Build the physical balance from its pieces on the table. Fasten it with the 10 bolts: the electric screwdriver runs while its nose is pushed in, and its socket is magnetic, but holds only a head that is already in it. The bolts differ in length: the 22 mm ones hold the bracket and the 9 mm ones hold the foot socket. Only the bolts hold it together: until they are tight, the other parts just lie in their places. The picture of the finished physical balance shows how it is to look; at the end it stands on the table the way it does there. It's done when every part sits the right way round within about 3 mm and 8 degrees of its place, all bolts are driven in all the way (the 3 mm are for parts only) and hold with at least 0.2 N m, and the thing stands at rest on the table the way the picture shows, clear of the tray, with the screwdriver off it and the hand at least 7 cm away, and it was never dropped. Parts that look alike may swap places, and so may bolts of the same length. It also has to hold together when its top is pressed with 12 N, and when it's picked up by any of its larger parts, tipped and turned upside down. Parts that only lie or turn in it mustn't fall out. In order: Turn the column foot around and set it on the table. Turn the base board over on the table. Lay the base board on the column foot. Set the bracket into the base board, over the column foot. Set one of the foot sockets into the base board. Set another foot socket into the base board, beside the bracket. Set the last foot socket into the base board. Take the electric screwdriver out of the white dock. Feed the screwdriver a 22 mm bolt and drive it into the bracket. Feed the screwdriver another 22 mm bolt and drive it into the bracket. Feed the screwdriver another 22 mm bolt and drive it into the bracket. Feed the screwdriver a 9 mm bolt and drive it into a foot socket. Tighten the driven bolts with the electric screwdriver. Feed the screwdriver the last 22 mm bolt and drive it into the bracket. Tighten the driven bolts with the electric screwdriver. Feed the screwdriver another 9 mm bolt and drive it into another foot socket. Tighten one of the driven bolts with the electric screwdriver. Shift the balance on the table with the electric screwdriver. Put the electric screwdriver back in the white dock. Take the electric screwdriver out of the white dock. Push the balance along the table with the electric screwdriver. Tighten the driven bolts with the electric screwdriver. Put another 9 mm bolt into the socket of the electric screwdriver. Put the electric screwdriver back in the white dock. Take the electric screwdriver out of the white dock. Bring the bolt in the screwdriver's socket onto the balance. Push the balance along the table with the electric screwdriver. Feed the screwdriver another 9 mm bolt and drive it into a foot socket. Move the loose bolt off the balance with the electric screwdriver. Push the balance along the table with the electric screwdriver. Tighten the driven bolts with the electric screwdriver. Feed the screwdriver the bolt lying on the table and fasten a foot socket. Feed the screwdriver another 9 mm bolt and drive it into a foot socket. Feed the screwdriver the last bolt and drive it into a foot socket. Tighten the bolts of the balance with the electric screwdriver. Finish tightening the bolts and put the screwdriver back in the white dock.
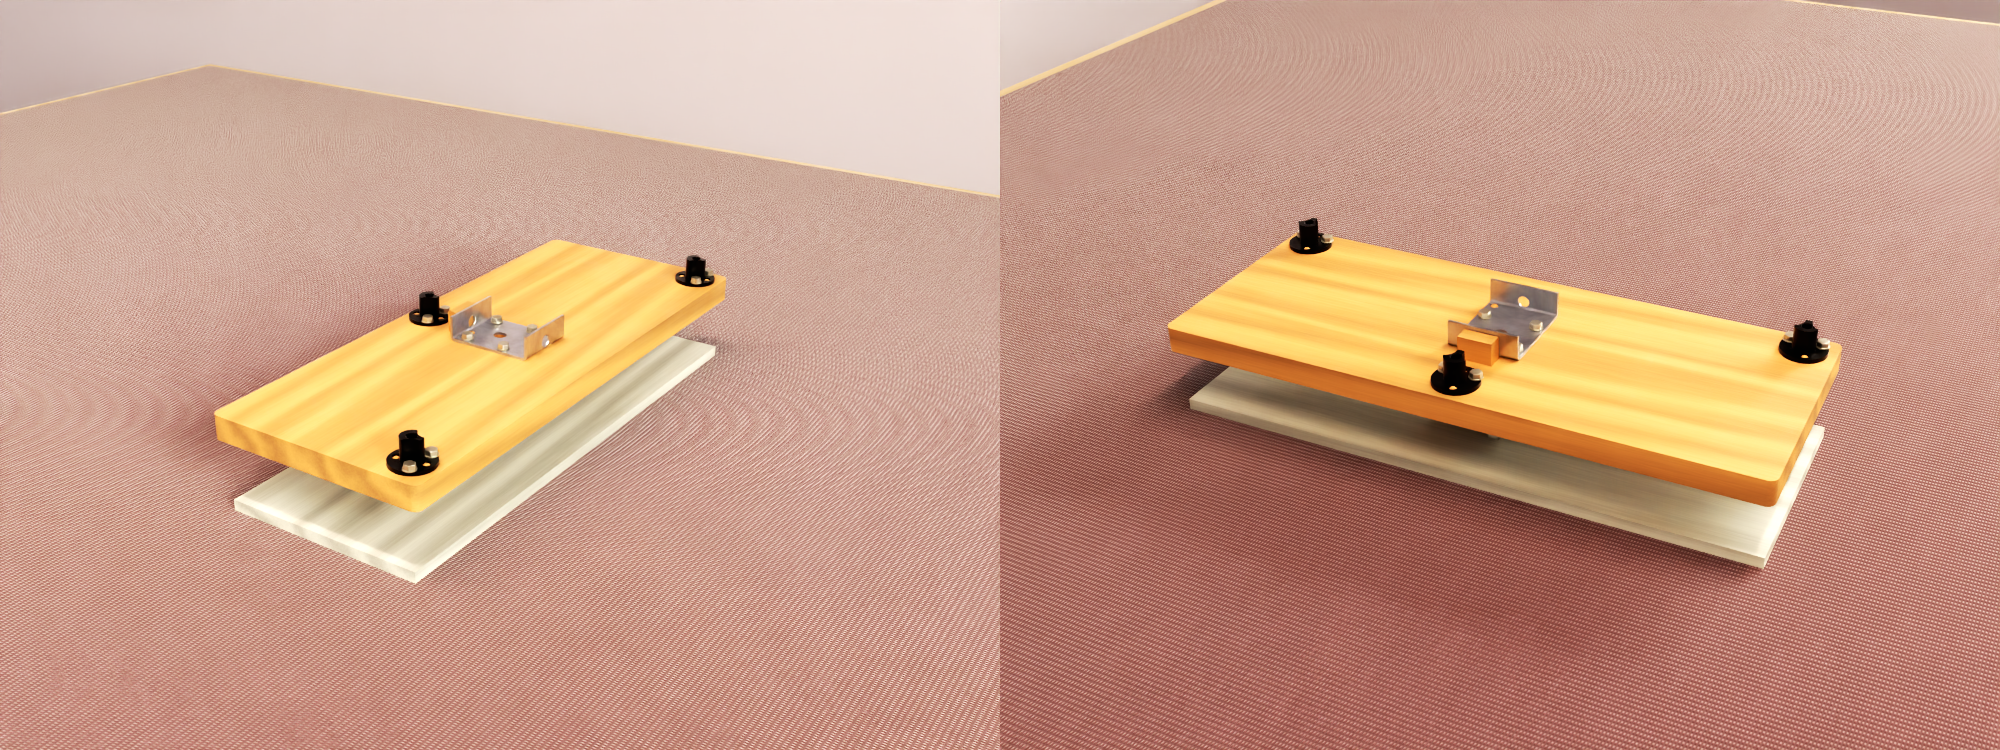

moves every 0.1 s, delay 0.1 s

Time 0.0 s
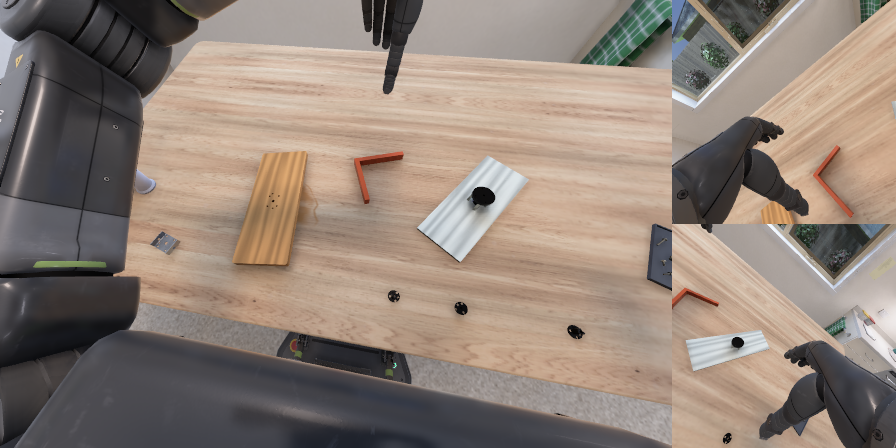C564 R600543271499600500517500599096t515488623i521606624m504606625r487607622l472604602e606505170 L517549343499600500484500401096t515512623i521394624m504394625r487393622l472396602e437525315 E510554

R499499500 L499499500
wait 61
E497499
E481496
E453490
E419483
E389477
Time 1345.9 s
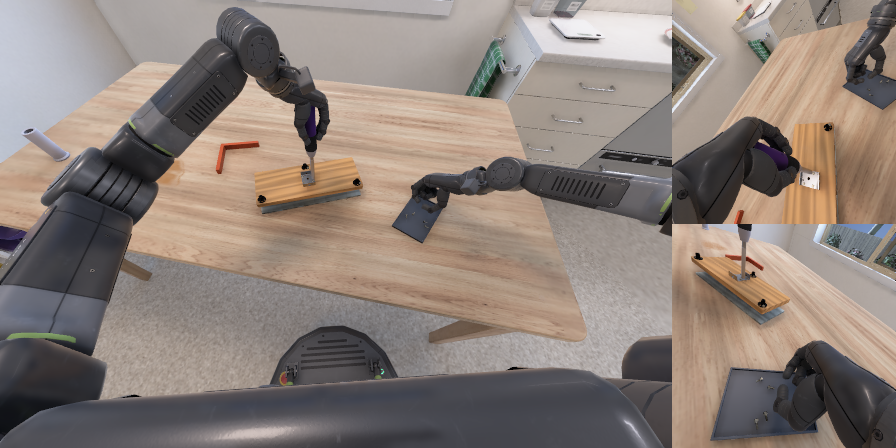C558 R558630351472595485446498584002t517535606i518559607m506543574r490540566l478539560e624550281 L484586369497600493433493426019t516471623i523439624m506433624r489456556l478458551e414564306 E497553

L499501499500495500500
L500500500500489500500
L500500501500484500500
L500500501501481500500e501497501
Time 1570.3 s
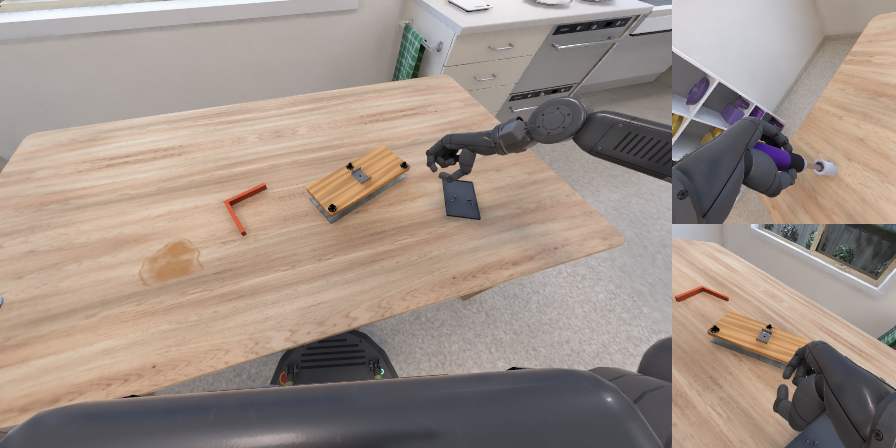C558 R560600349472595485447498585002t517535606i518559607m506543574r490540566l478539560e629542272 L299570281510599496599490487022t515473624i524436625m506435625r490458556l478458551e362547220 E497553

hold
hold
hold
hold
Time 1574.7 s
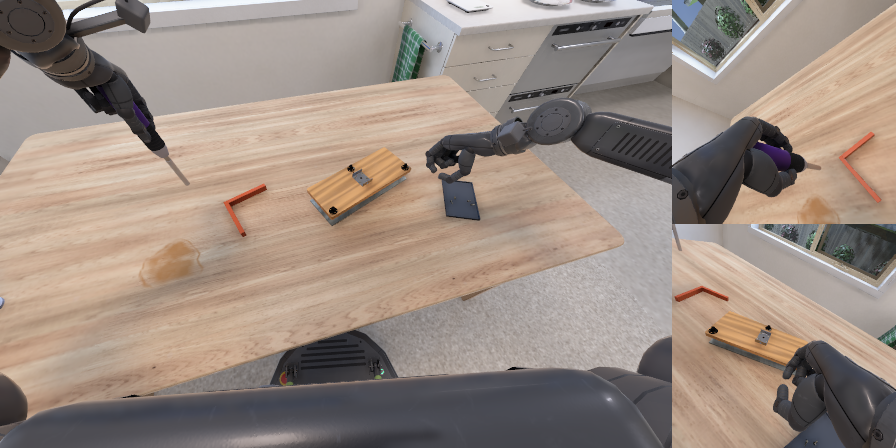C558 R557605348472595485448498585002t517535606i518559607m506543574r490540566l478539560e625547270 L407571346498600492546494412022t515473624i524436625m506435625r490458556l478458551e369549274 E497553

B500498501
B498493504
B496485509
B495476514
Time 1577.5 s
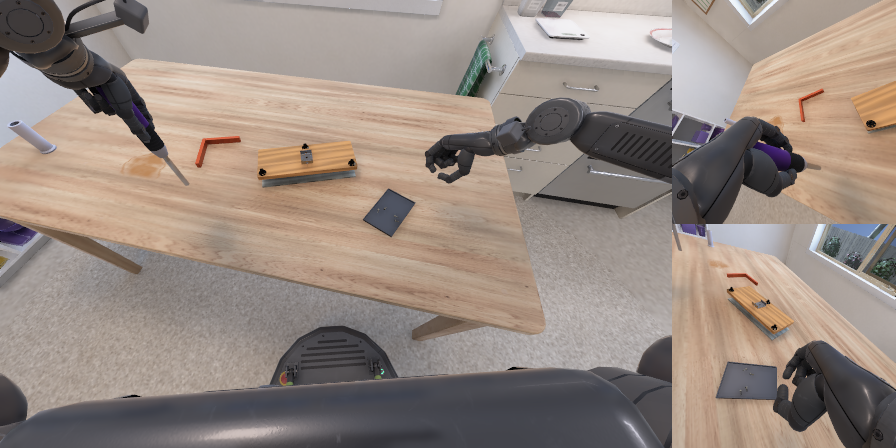C557 R558595347472595485447498585002t517535606i518559607m506543574r490540566l478539560e626537270 L408561344498600492547494412022t515473624i524436625m506435625r490458556l478458551e371540271 E497553

hold
hold
hold
hold
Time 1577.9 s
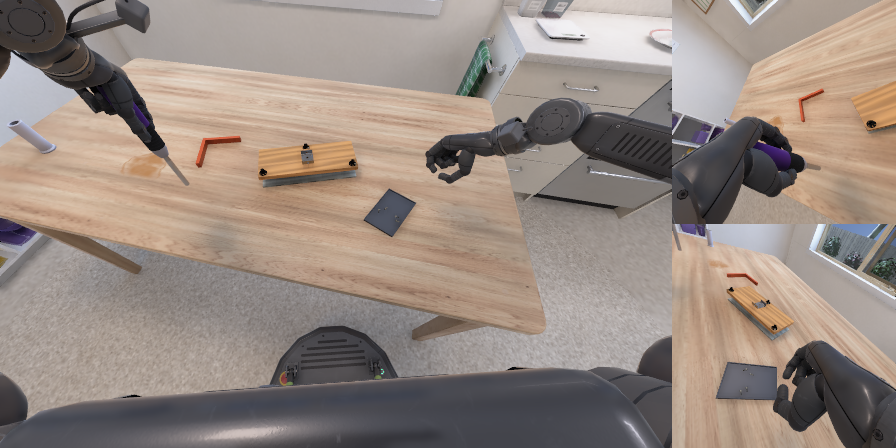C557 R559596347472595485447498585002t517535606i518559607m506543574r490540566l478539560e627537269 L409561344498600492547494412022t515473624i523436625m505435625r490458556l478458551e371540271 E497553

hold
hold
hold
hold
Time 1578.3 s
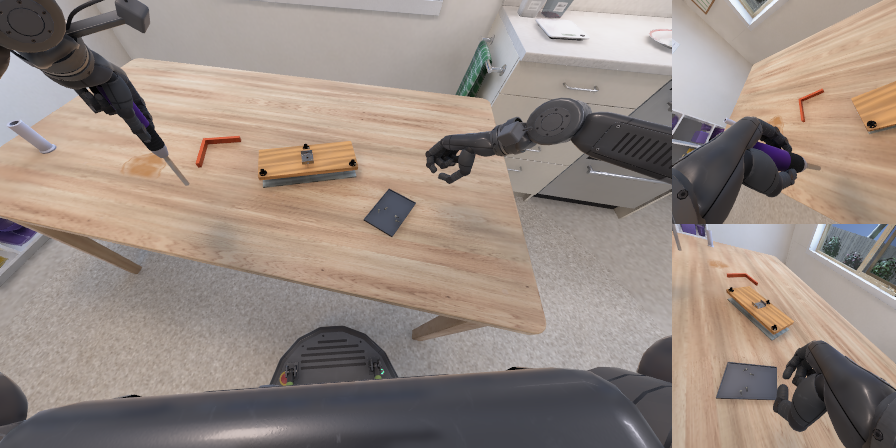C557 R559595347472595485447498585002t517535606i518559607m506543574r490540566l478539560e627537269 L409561344498600492547494412022t515473624i523436625m505435625r490458556l478458551e371540271 E497553

hold
hold
L502499498501500500500
L507500497503501501500
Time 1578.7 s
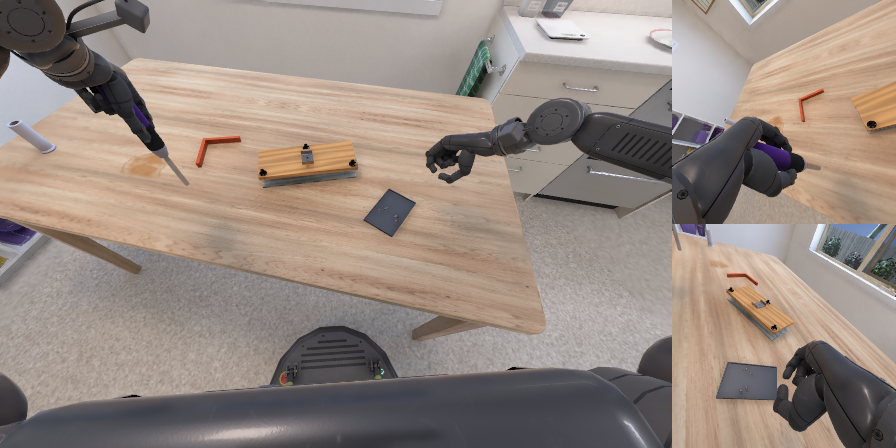C557 R559595347472595485447498585002t517535606i518559607m506543574r490540566l478539560e627537269 L409561344498600492547494412022t515473624i523436625m505435625r490458556l478458551e371540271 E497553

L515501496506502502500
L524503495509503503500
L535506494512503504500
L544510493516504505500
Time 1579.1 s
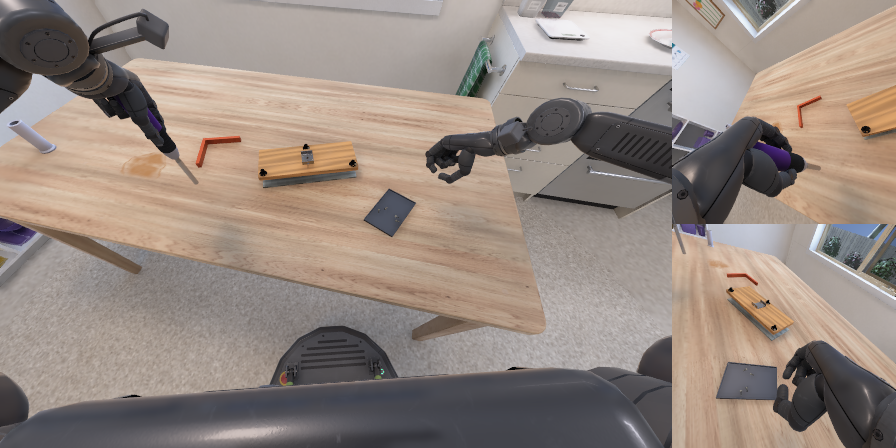C557 R559595347472595485447498585002t517535606i518559607m506543574r490540566l478539560e627537269 L418563343494600504544506411022t515473624i523436625m505435625r490458556l478458551e372541272 E497553

L549513493518505506500
L551515492519506506500e515509522
L551517492519506506500
L550520492520506507500t501476492
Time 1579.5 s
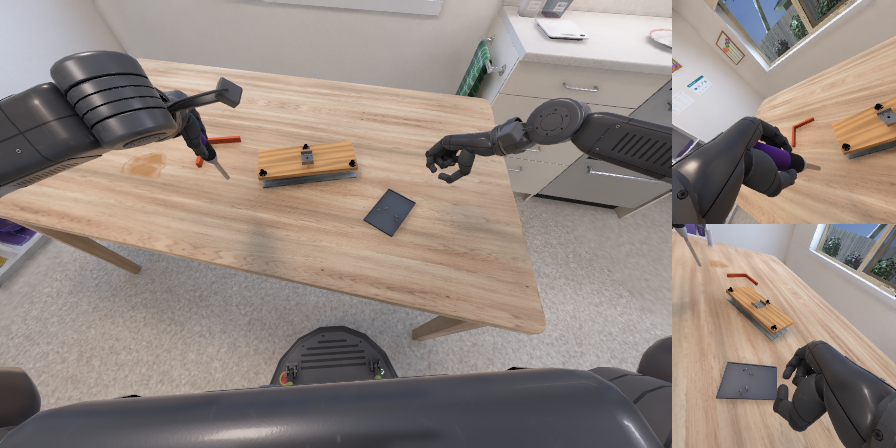C557 R558596347472595485447498585002t517535606i518559607m506543574r490540566l478539560e627537270 L435568341488595527537530412022t515473624i523436625m505435625r490458556l478458551e376544278 E497553

L549522493520506507500
L548524493520506506500i499512496e537521533
L542522494517505505500
L533518496514504504500
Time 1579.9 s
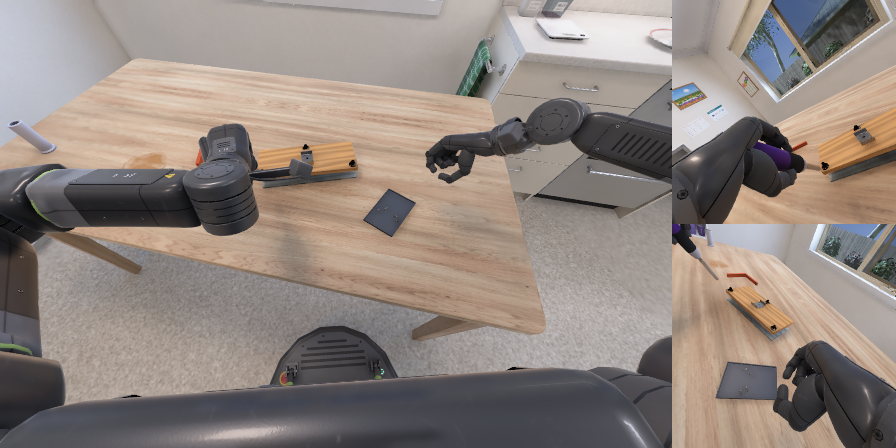C557 R558596347472595485447498585002t517535606i518559607m506543574r490540566l478539560e627537270 L455578340483583553526556421022t514473624i524436625m505435625r490458556l478458551e388552291 E497553

L524514498511503503500
L522514498510504503500e520530507
L525518498512504504500e523547501
L532525499515504505500e530550501
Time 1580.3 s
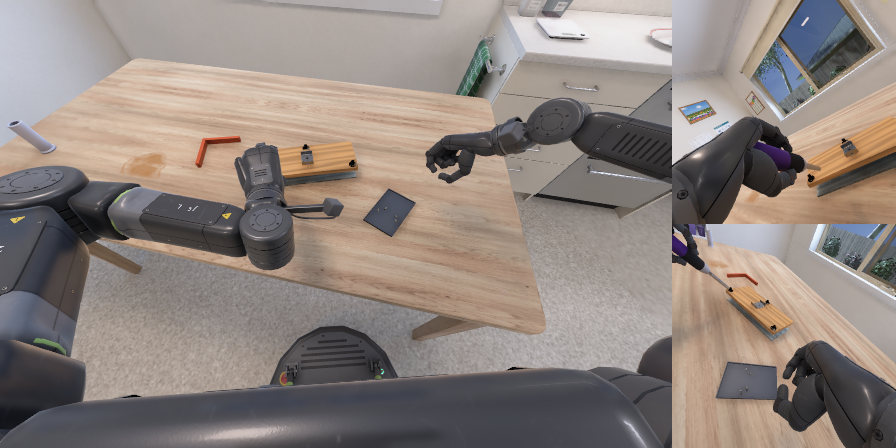C557 R558596347472595485447498585002t517535606i518559607m506543574r490540566l478539560e626537269 L465584339482572567519569430022t514473624i524436625m505436625r490458556l478458551e399560297 E497553

L535526499517505505500t502476492e532545499
L533524499516505505500e527541494
L524517500512504503500e519534491
L515510500508502502500
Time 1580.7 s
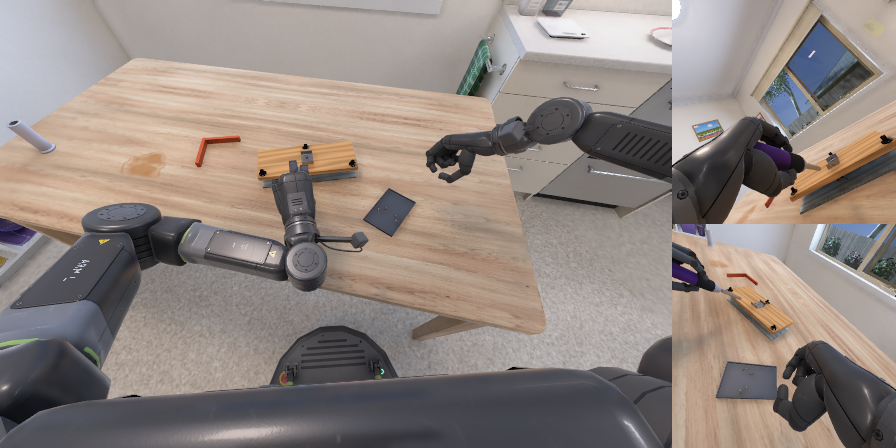C558 R563601345472595485446498584002t517535606i518559607m506543574r490540566l478539560e632543268 L485600337481554582510584447022t514473624i524436625m505436625r490458556l478458551e418588292 E497553

L507505499505501501500e507512496
L503500499
hold
hold
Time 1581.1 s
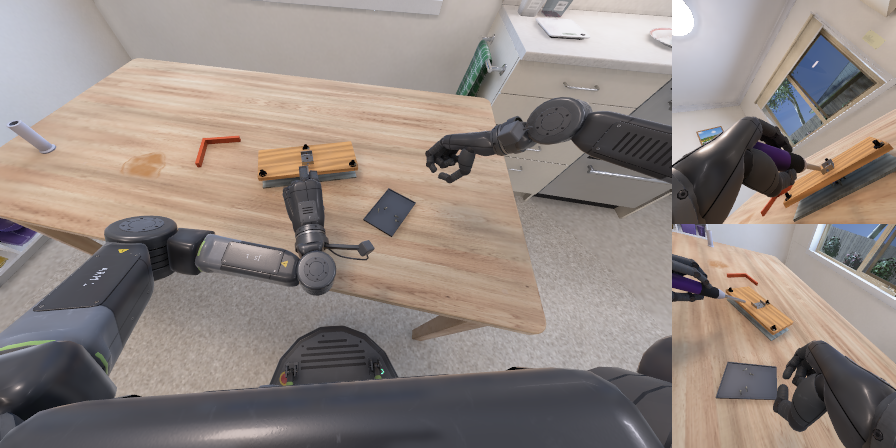C558 R558595347472595485447498585002t517535606i518559607m506543574r490540566l478539560e626537269 L482596340482550584508586450022t514473624i524436625m505436625r490458556l478458551e414586295 E497553

hold
hold
hold
hold
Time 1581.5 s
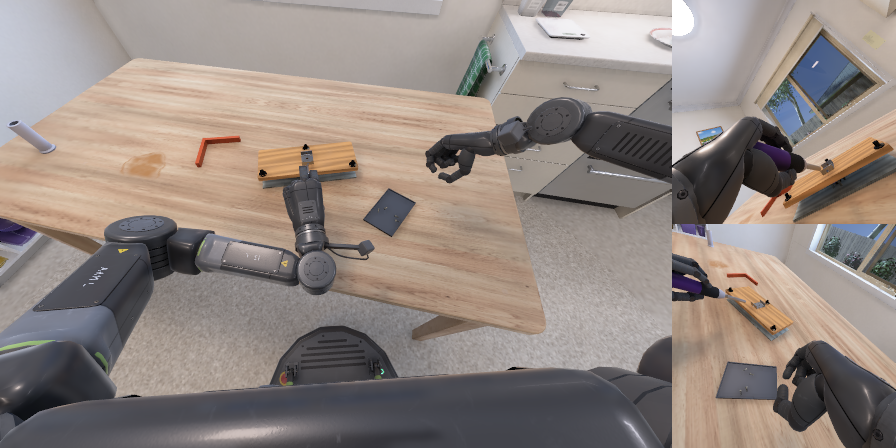C558 R558595347472595485447498585002t517535606i518559607m506543574r490540566l478539560e626537269 L482596340482551584508586450022t514473624i524436625m505436625r490458556l478458551e414586295 E497553

hold
L499499499
hold
hold
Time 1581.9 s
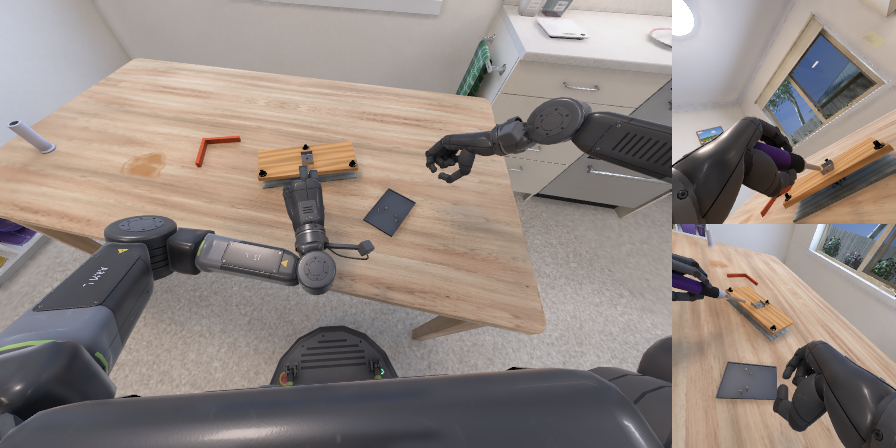C558 R558595347472595485447498585002t517535606i518559607m506543574r490540566l478539560e626537269 L482596340482551584508586450022t514473624i524436625m505436625r490458556l478458551e414585295 E497553

hold
hold
hold
Lt503476492
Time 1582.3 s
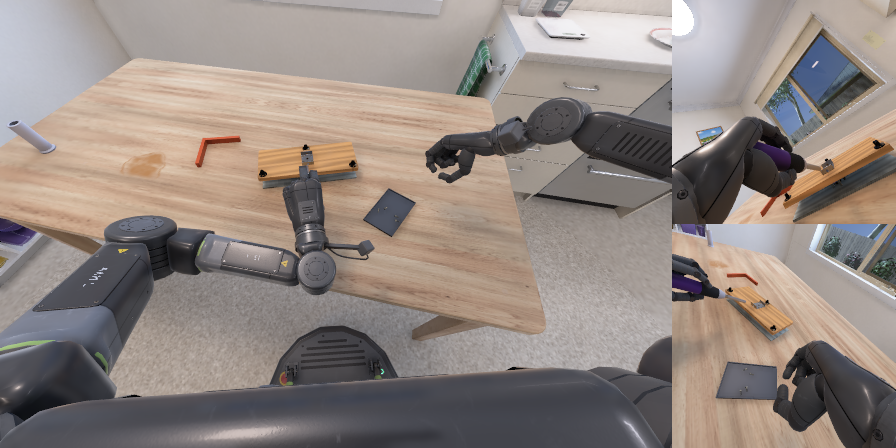C558 R558595347472595485447498585002t517535606i518559607m506543574r490540566l478539560e626537269 L482596340482551584508586450022t514473624i524436625m505436625r490458556l478458551e414586295 E497553

hold
hold
Lt502476492
hold
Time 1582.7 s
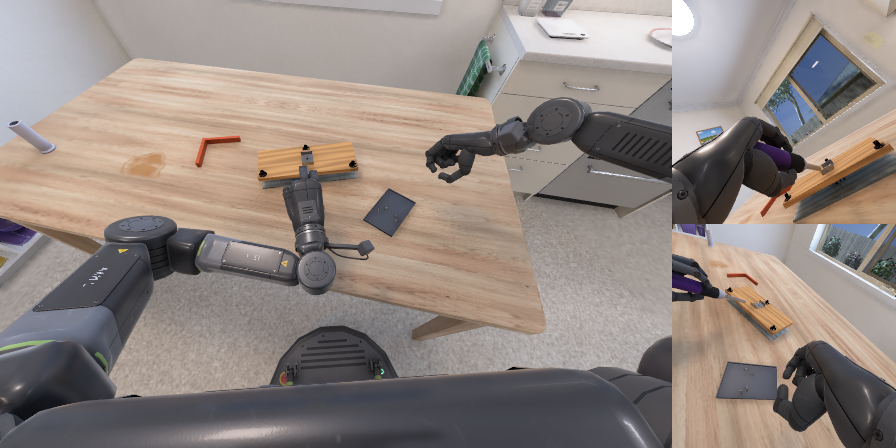C558 R558595347472595485447498585002t517535606i518559607m506543574r490540566l478539560e626537269 L482596340482551584508586450022t515473624i524436625m506436625r490458556l478458551e414586294 E497553

hold
hold
hold
hold
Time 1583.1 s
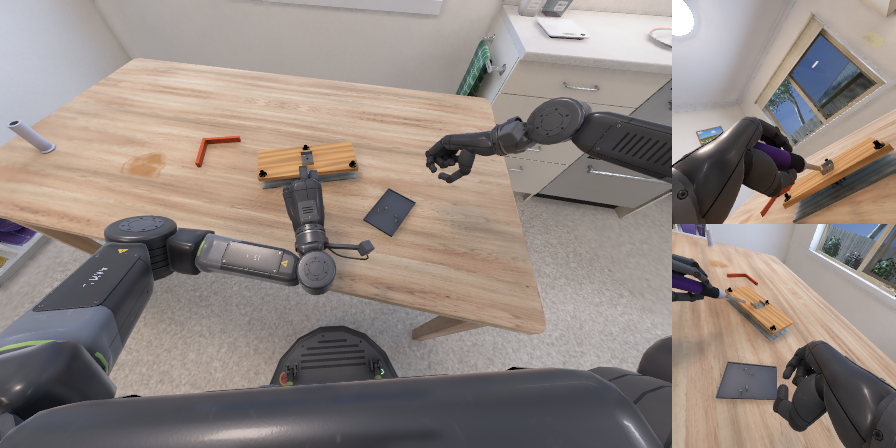C558 R558595347472595485447498585002t517535606i518559607m506543574r490540566l478539560e626537269 L482596340482551584508586450022t515473624i524436625m506436625r490458556l478458551e414586295 E497553

hold
hold
hold
hold
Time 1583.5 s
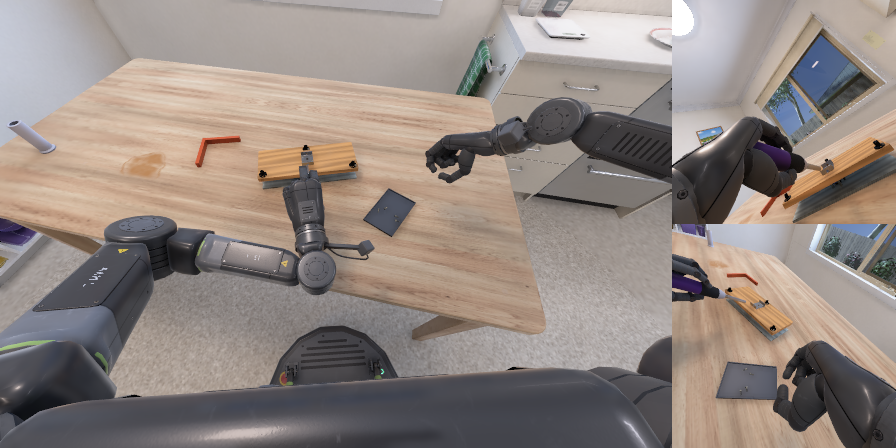C558 R558595347472595485447498585002t517535606i518559607m506543574r490540566l478539560e626537269 L482596340482551584508586450022t515473624i524436625m506436625r490458556l478458551e414586295 E497553

hold
hold
hold
hold
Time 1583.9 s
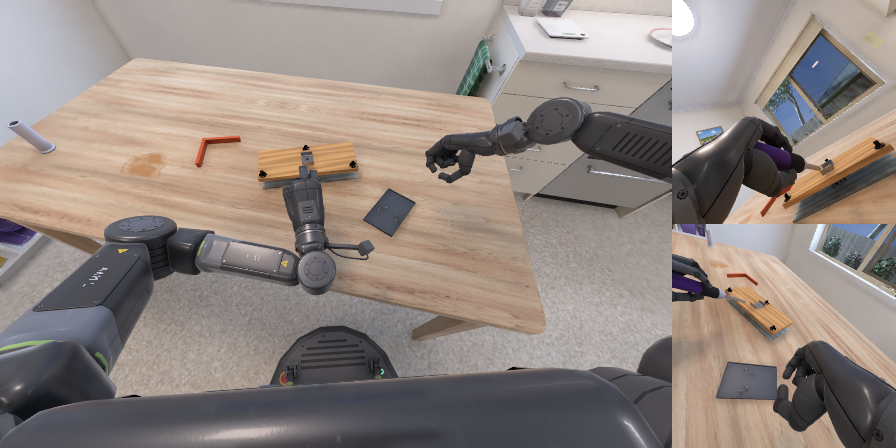C558 R558595347472595485447498585002t517535606i518559607m506543574r490540566l478539560e626537269 L482596340482551584508586450022t515473624i524436625m506436625r490458556l478458551e414586295 E497553

hold
hold
hold
hold
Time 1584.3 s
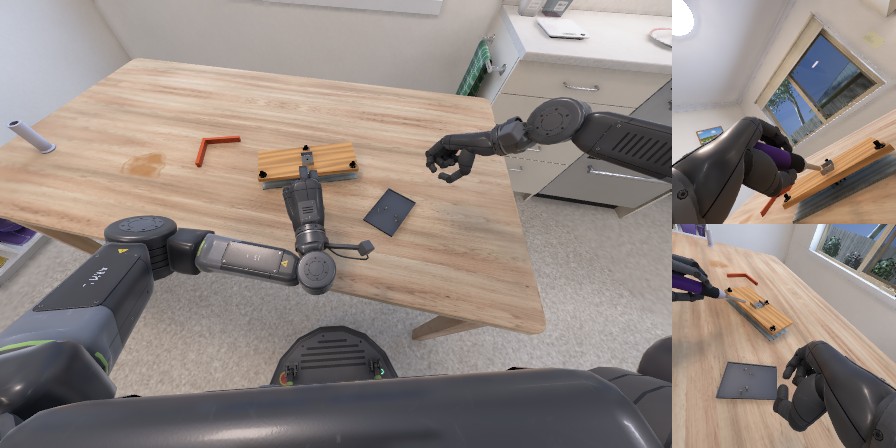C558 R558595347472595485447498585002t517535606i518559607m506543574r490540566l478539560e626537269 L482596340482551584508586450022t515473624i524436625m506436625r490458556l478458551e414586295 E497553

hold
hold
hold
hold
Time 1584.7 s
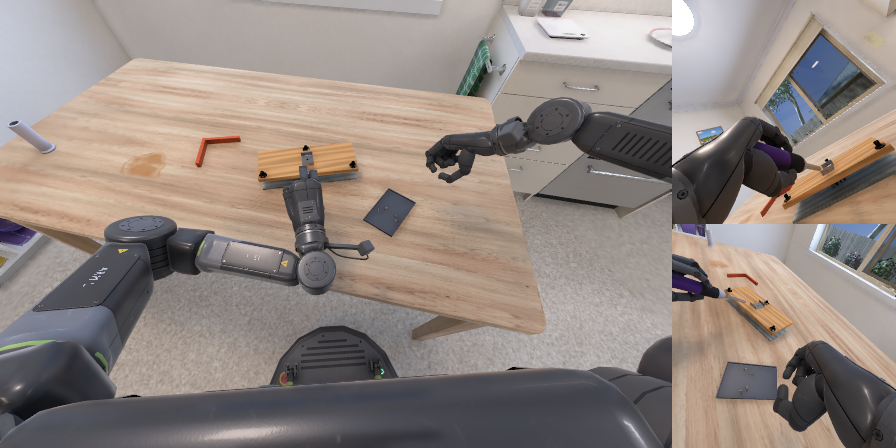C558 R558595347472595485447498585002t517535606i518559607m506543574r490540566l478539560e626537269 L482596340482551584508586450022t515473624i524436625m506436625r490458556l478458551e414586295 E497553

hold
L499500500e499503497
L498501502
L498503502e498507494
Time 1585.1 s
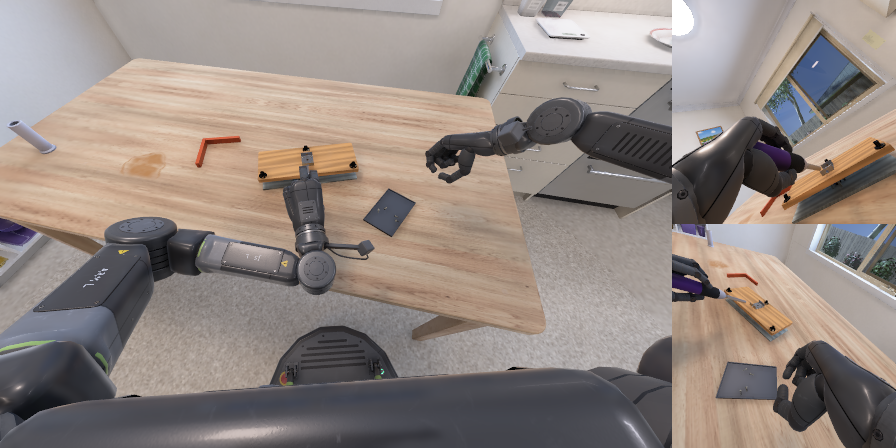C557 R558595347472595485447498585002t517535606i518559607m506543574r490540566l478539560e626537269 L482597341482551584508586450022t515473624i524436625m506436625r490458556l478458551e414586294 E497553

L499503502
L499503502
L499502503e500505497
L499503502501500500500
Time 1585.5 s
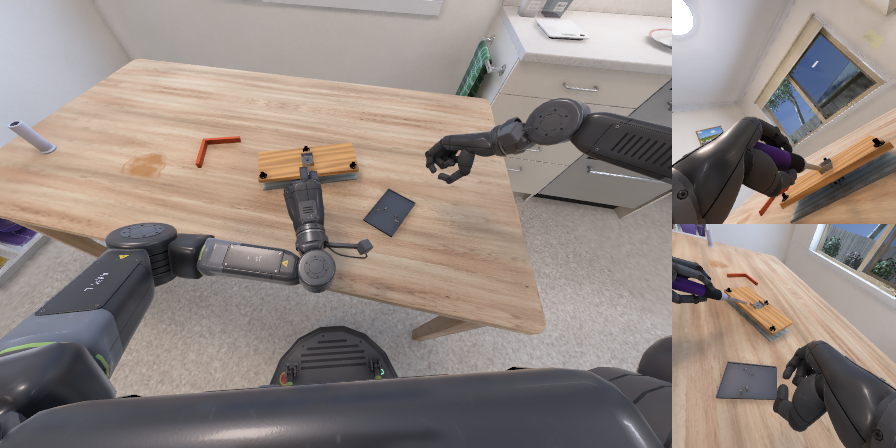C557 R558596347472595485447498585002t517535606i518559607m506543574r490540566l478539560e626537270 L482598342482550584508586450022t515473624i524436625m506436625r490458556l478458551e413588293 E497553

L499504502
L499503502e500504496
L499503502
L498503503
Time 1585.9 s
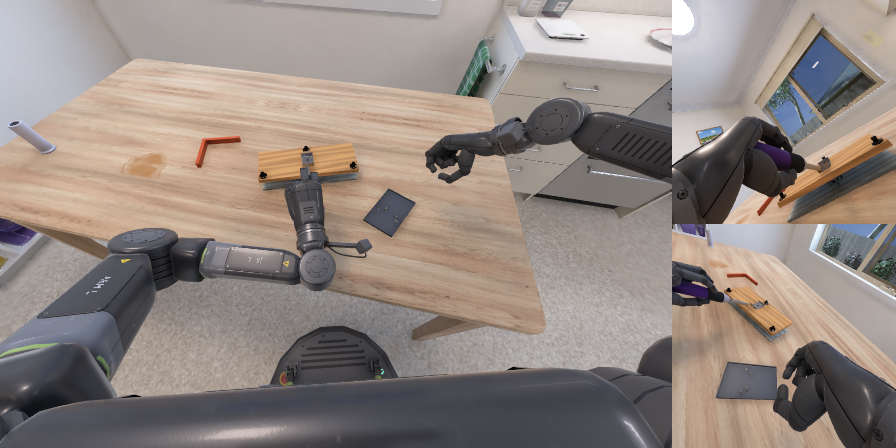C557 R558595347472595485447498585002t517535606i518559607m506543574r490540566l478539560e626537269 L482601344482550585508587451022t515473624i524436625m506436625r490458556l478458551e413591291 E497553

L498502503e500506496
L499502504
L499501504e501508495
L499500504
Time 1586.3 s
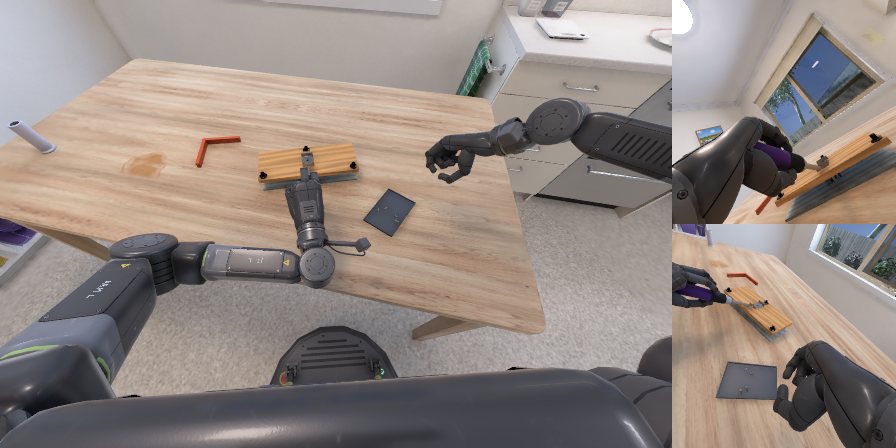C557 R558596347472595485447498585002t517535606i518559607m506543574r490540566l478539560e626537270 L482602345482550585508587451022t515473624i524436625m506436625r490458556l478458551e413592290 E497553

L499500504e500507494
L498498505
L498499505
L498498504
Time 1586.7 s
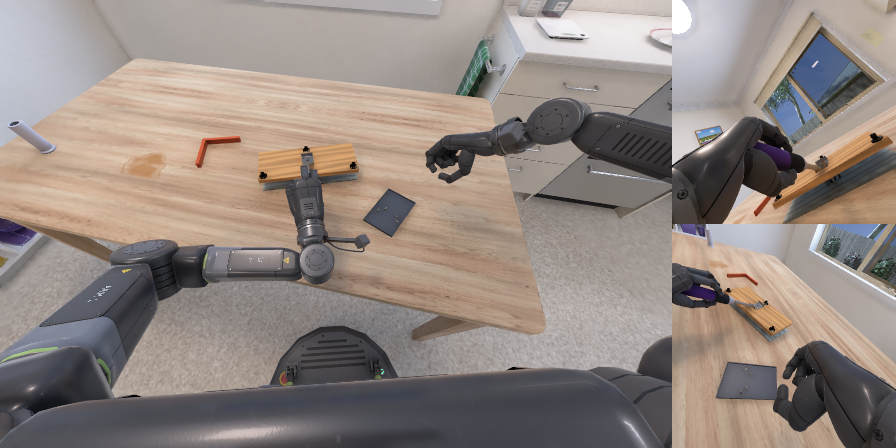C557 R558595347472595485447498585002t517535606i518559607m506543574r490540566l478539560e626537269 L481602348482550585508587451022t515473624i524437625m505436625r490458556l478458551e413594288 E497553

L498498505
L498498506m501510496
L498498506
L498498506
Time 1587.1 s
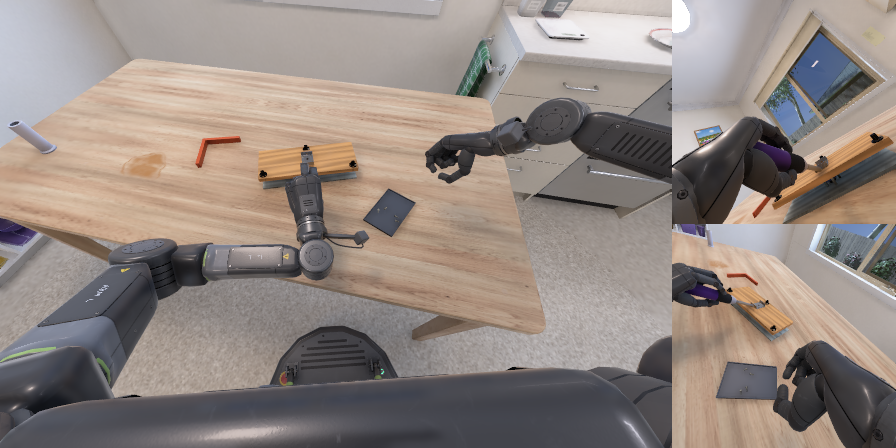C557 R558596347472595485447498585002t517535606i518559607m506543574r490540566l478539560e626537270 L481602350482550585508586450022t515474624i524437625m506436625r490458556l478458551e412594288 E497553

L498499506
L498499506t503475492
L498499506
L497499506
